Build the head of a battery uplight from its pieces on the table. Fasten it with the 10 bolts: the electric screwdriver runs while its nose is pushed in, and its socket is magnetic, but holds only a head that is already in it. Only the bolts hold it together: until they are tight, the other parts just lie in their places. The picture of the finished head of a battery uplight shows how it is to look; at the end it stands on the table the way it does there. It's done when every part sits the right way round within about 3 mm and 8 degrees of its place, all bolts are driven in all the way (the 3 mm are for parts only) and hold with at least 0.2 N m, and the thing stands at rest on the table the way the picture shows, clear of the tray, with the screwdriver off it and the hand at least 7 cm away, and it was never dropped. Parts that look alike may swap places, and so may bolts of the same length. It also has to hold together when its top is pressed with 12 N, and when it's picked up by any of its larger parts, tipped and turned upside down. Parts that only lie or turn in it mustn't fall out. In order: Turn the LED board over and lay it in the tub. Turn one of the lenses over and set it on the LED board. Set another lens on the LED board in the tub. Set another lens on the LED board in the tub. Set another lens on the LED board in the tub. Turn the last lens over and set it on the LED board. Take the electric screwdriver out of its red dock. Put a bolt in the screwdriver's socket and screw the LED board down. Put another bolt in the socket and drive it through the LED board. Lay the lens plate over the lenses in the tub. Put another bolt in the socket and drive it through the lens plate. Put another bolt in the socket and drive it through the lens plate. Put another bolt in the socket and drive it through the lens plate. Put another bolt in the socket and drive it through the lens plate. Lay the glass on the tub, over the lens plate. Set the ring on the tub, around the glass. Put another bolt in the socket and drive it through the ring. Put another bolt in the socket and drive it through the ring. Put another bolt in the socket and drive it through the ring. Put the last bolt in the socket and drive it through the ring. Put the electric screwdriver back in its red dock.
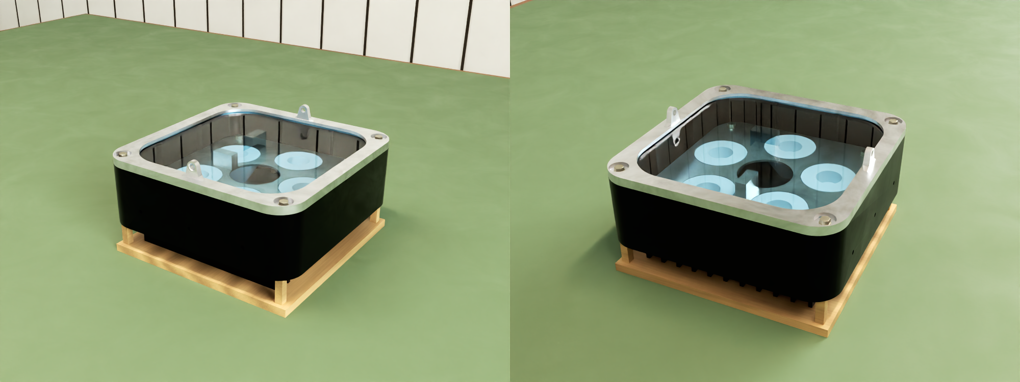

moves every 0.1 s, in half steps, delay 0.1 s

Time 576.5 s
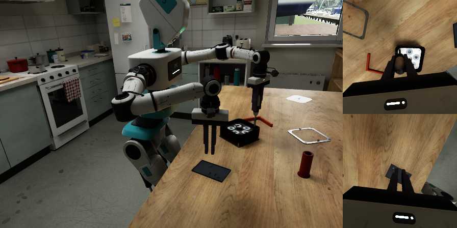C522 R530624445502600500404502528013e457571436 L606619532500600499423499437029e575553601

hold
hold
hold
L500508500502492501500
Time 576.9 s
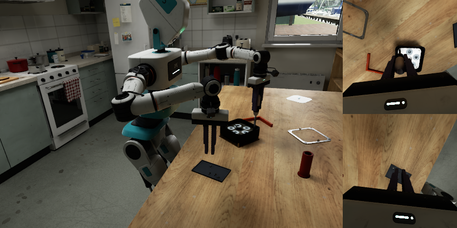C522 R530624445502600500404502528013e457571436 L606619532499600499423499437029e575553601

L500508500502480501500
L499510502500470500500
L499510502500468500500
L502508501499476502500
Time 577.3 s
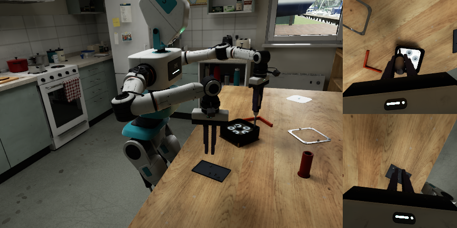C522 R530624445502600500404502528013e457571436 L606619532500600499434499425029e575553601

L502508501501488503500
hold
hold
hold
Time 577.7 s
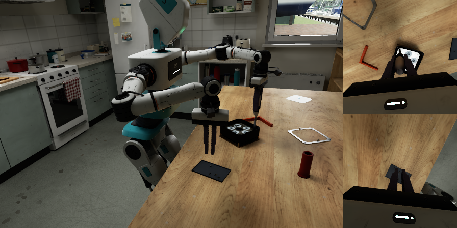C522 R530624445502600500404502528013e457571436 L606619532499600499440499420029e575553601

hold
hold
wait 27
L499510502500490500500
L499510502500470500500
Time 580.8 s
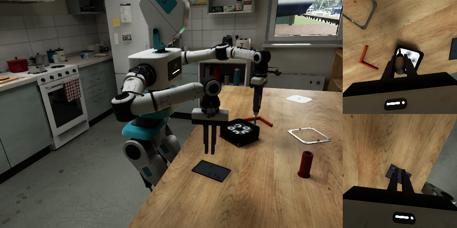C522 R530624445502600500404502528013e457571436 L606619532499600499441499419029e575553601

L500508500500458500500
L500508500502454501500
L500510500502454501500
L499510502500454500500e499498502
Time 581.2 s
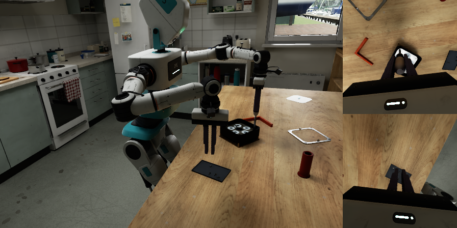C522 R530624445502600500404502528013e457571436 L606619532499600500469499405029e575553601

Re503500499 L499508502500464500500
L500508500500482500500
hold
hold
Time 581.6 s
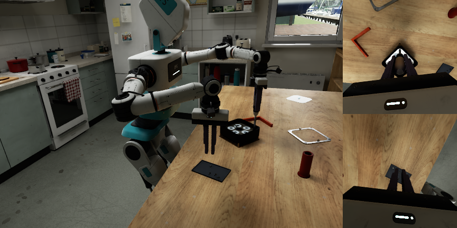C522 R530624445502600500404502528013e457571436 L606619532500600499489499401029e575552601

hold
hold
L500510500500490500500
L499510502500472500500
L500508500499458502500
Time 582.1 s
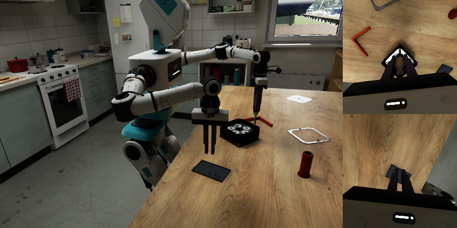C522 R530624445502600500404502528013e457571436 L606619532500600499495499400029e575552601

L500508500499454502500
L498508499500454500500
L498508499500454500500e500496500
L501508498499454502500
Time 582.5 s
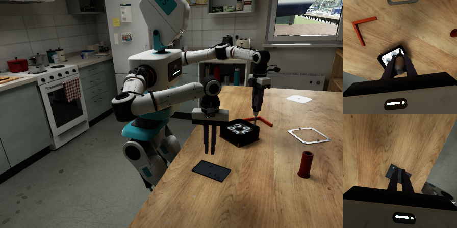C522 R530624445502600500404502528013e457571436 L606619533500600499529499404029e575552601

L501508498499454502500
L498510499500464500500
L498508499500482500500
hold
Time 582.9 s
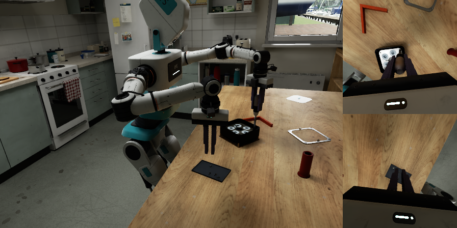C522 R530624445502600500404502528013e457571436 L606619533500600499555500416029e575551601

hold
hold
hold
L500508500499488502500
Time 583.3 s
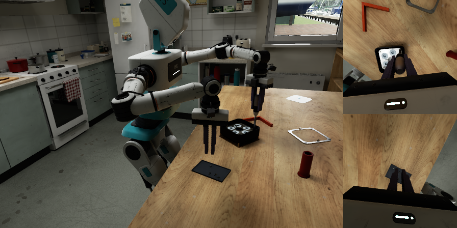C522 R530624445502600500404502528013e457571436 L606619533500600499555500417029e574551601

L500508500499470502500
L500508500500458500500
L498508499500454500500e501494503
L500508500500454500500
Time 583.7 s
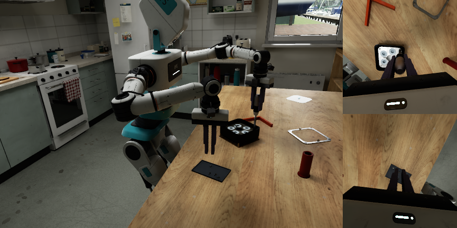C522 R530624445502600500404502528013e457570436 L606619533500600499573500432029e574551601

L500508500500454500500
L500508500500454500500
L500508500500454500500
L500508500500454500500
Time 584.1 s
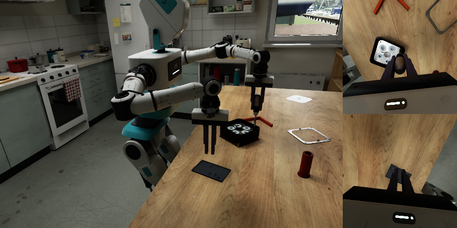C522 R530624445502600500404502528013e457570436 L606619533500600499592500461029e574550601

L500508500500454500500e499496502
L500508500500464500500
hold
hold
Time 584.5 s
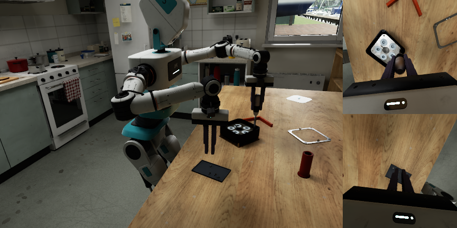C522 R530624445502600500404502528013e457570436 L605619533500600499599500488029e574549601

hold
hold
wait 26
L501508498500508500500
L501508498500522500500
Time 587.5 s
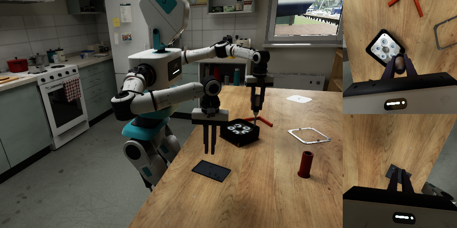C522 R530624445502600500404502528013e457570436 L605619533500600499599500488029e574549601

L500508500498526499500
hold
hold
L501508498
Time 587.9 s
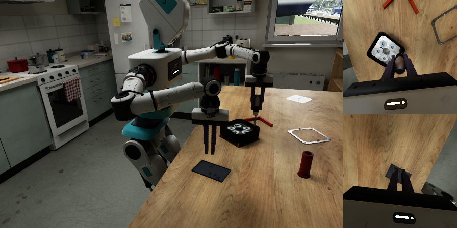C522 R530624445502600500404502528013e457570436 L605619533500600499597499475029e575550601

hold
hold
L501508498500502500500
L501508498500512500500
